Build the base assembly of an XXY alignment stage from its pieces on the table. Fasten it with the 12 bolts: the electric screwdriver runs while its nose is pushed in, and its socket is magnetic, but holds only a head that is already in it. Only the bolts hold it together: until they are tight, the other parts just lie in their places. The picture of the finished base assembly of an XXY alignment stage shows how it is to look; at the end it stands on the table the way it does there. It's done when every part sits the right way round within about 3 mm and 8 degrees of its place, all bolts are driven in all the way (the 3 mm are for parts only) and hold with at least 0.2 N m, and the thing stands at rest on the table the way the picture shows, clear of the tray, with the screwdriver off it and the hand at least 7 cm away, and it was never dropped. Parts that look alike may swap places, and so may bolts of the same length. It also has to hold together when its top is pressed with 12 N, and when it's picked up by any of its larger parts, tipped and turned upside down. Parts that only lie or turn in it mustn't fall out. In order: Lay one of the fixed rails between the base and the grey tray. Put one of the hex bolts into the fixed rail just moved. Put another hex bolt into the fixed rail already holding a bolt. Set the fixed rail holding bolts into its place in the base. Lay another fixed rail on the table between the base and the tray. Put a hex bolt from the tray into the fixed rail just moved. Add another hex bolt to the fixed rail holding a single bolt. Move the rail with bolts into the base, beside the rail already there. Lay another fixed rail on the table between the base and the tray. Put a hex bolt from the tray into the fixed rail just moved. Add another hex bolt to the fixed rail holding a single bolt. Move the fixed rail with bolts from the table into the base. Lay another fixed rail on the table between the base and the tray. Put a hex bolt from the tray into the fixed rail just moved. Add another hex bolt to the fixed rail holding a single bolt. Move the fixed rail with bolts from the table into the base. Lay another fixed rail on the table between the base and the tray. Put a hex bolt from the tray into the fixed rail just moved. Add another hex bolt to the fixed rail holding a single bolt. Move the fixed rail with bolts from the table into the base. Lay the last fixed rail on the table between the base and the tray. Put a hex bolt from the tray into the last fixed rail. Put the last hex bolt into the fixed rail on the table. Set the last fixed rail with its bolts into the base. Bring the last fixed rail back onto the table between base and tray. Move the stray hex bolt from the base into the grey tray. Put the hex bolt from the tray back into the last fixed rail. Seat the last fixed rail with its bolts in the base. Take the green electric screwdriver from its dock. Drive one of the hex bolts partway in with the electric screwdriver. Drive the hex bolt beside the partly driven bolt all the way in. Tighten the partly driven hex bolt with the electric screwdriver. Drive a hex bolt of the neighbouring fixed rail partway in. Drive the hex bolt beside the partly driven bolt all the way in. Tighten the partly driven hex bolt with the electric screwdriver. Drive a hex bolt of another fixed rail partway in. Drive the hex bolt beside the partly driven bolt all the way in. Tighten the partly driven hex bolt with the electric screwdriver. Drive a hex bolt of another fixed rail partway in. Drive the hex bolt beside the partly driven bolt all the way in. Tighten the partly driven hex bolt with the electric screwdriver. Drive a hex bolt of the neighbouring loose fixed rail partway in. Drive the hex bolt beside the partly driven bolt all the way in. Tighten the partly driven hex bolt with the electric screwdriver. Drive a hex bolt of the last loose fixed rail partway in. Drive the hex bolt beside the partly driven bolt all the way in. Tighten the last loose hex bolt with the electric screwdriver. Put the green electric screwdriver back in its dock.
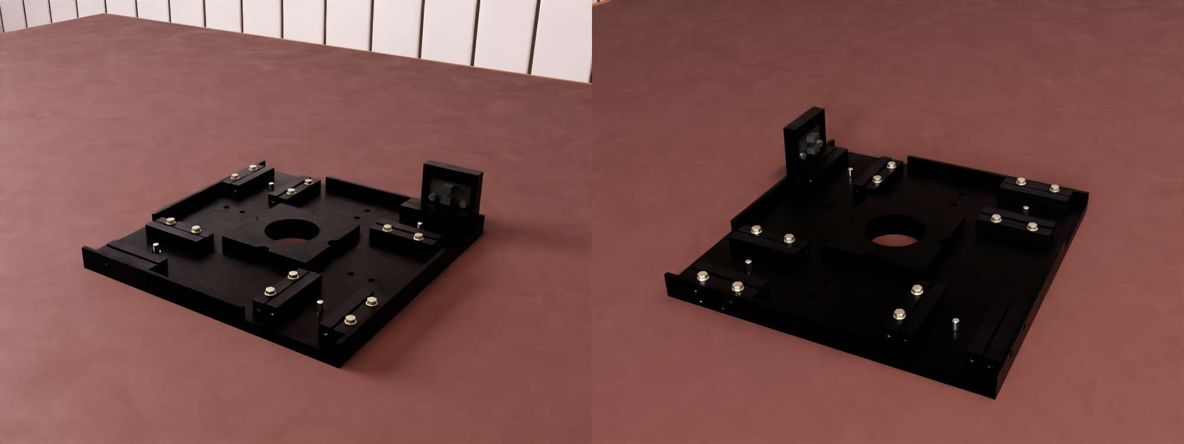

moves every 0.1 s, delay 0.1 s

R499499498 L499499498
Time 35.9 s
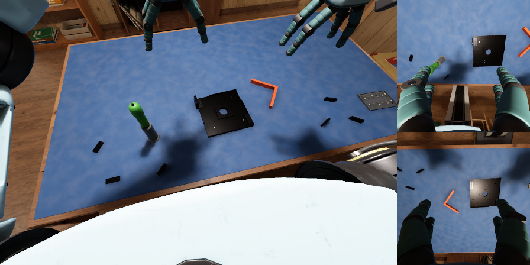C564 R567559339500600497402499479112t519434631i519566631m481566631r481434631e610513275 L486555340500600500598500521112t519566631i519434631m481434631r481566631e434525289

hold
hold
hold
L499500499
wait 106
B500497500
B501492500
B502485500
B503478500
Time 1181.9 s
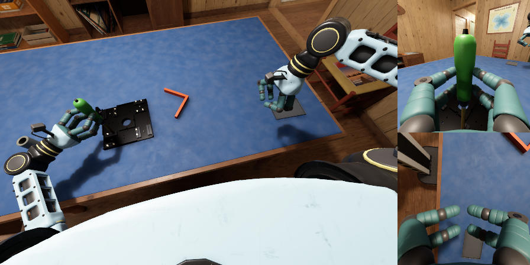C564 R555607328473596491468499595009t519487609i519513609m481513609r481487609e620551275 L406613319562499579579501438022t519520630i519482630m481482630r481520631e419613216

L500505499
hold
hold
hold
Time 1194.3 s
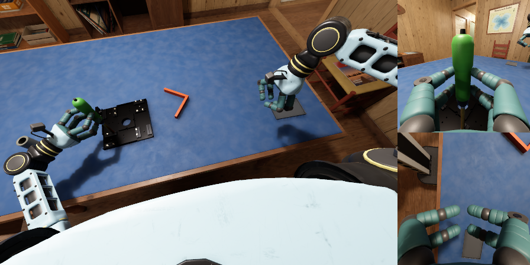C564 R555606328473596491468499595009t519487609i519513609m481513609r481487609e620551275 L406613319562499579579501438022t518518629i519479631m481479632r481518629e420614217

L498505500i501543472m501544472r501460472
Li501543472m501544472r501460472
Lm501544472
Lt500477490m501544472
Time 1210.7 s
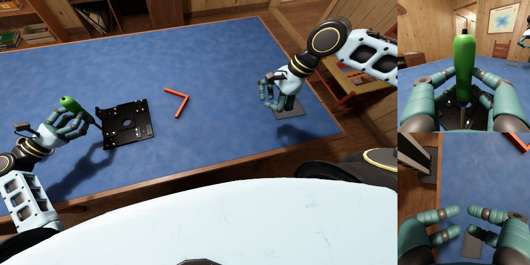C564 R555606328473596491468500595009t519487609i519513609m481513609r481487609e621551274 L401609317561500579579501439023t518520630i519481630m481481631r481519631e418613217

Lm501541475
Lm501541475r501457470
Lm501541475r501457470
Lm501541475r501457470
Lm501541475r501457470
Lm501541475r501457470
Lm501541475r501457470
Lm501541475r501457470
Lm501541475r501457470
Lm501541475r501457470
Lm501541475r501457470
Lm501541475r501457470
Lm501541475r501457470
Lm501541475r501457470
Lm501541475r501457470
Lm501541475r501457470
L500500499r501457470
L500502500500500499500
L500504500
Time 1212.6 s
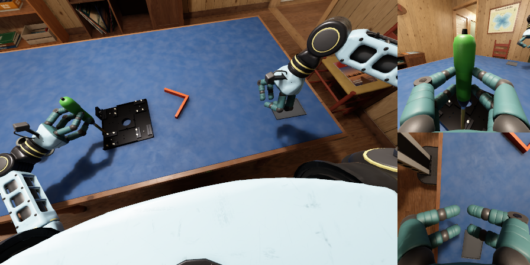C564 R555607328473596491468500595009t519487609i519513609m481513609r481487609e621551274 L401609317561501579579501439023t518520630i519481630m481481631r481519631e418613217

L501506500
L501506499500500499500
L500506499
L500506499
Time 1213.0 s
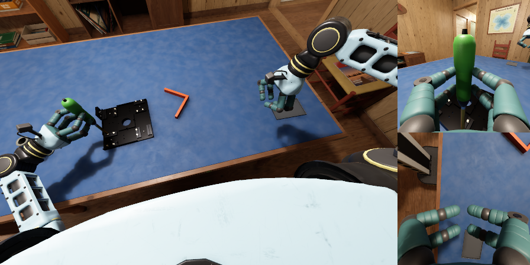C564 R555606328473596491468500595009t519487609i519513609m481513609r481487609e621551274 L401611317561500579579500439023t518520630i519481630m481481631r481519630e419613217

L500507499
hold
L500504499
Li501539476
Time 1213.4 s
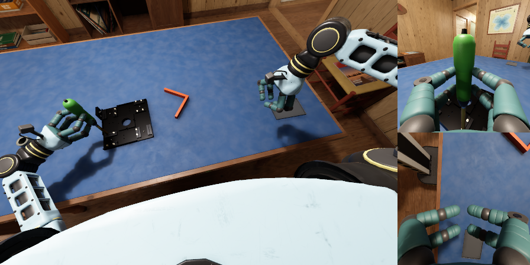C564 R555607328473596491468499595009t519487609i519513609m481513609r481487609e620551275 L401612317562499579579500438023t519519630i519481630m481481631r481519630e418614218

Li501539476m501541474
L499503500i501539476m501541474
L500504499i501539476m501541474
Li501539476m501541474
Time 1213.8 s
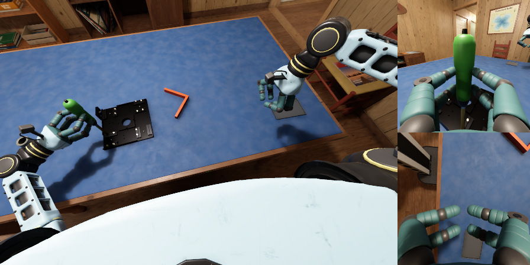C564 R555607328473596491468500595009t519487609i519513609m481513609r481487609e620551274 L401612317561500579579500439023t518519630i519481630m481481631r481519630e418614218

Li501539476m501541474
Li501539476m501541474
L499503499i501539476m501541474
L499504499i501539476m501541474
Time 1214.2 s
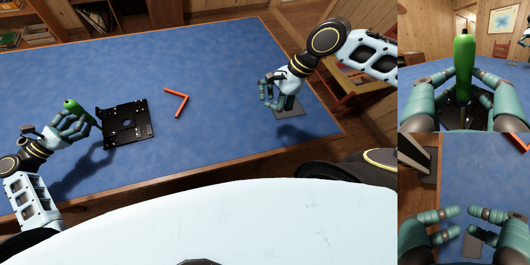C564 R555607328473596491468499595009t519487609i519513609m481513609r481487609e620551275 L401612317561500579579500439023t518519630i519481630m481481631r481519630e418614218

Li501539476m501541474
Li501539476m501541474
Lt500473487i501539476
L500504500i501539476
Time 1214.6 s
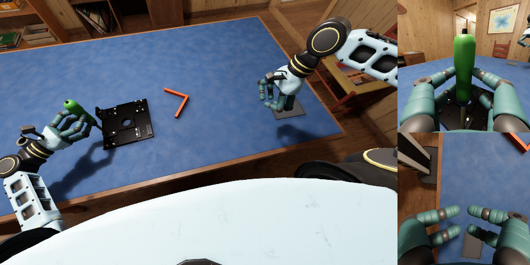C564 R555607328473596491468499595009t519487609i519513609m481513609r481487609e620551275 L400613317561499579579500439023t518519630i519481630m481481631r481519630e418614218

Li501539476
Li501539476
Li501539476
L499504499i501539476
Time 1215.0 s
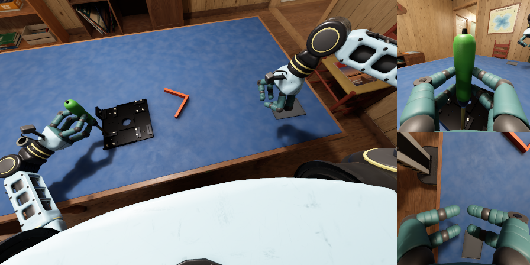C564 R555607328473596491468499595009t519487609i519513609m481513609r481487609e620551275 L401613318561500579579500439023t519519630i519481630m481481631r481519630e418614218

Li501539476
Li501539476
L500504499i501538477m501540475
L500505499t500471486i501536479m501539476
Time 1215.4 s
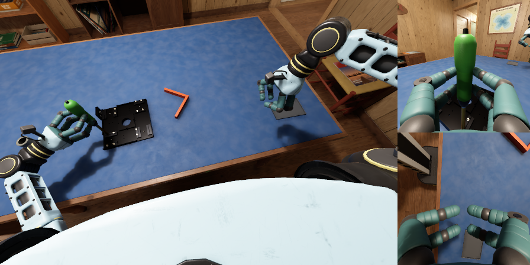C564 R555607328473596491468499595009t519487609i519513609m481513609r481487609e620551275 L400613318561499579579500439022t519520630i519482630m481482630r481520631e418614218

Li501537478m501539476
Lt500472486i501537478
Li501538478m501540475
L499504499i501538478m501540475
